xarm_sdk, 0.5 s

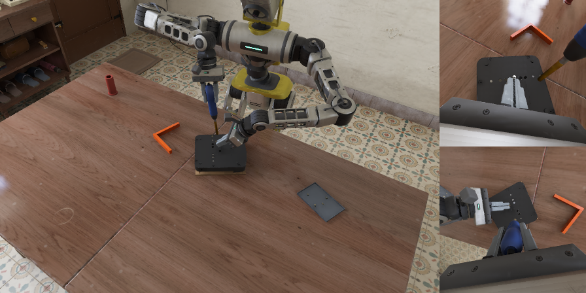R 390 -63 1011, 22 20 -95, 25 -96 -15, 30. L 443 -1 855, 8 -68 -73, -99 -13 0, 2. Base. Camera 1298 362 1748, -66 -28 -70, -40 92 1
right.set_servo_cartesian([390.4, -63.5, 1011.1, -171.2, -15.3, 12.1])
right.set_gripper_position(234)
left.set_servo_cartesian([443.3, -1.3, 854.9, 179.8, -43.4, -82.5])
left.set_gripper_position(12)
base.move(0.0, 0.0, 0.0)

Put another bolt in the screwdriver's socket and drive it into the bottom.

right.set_servo_cartesian([439.8, -35.5, 1023.0, -149.5, -17.0, 2.0])
right.set_gripper_position(1)
left.set_servo_cartesian([440.4, 75.2, 856.1, 179.9, -47.1, -90.0])
left.set_gripper_position(0)
base.move(-0.2, 0.0, 0.0)
